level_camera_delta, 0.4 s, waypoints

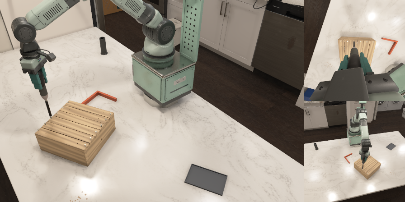R -441 620 897, 1 100 0, 16 0 99, 34. Camera 913, 0 62 78, 100 0 0

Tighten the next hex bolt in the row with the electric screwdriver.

R500500498500500500466
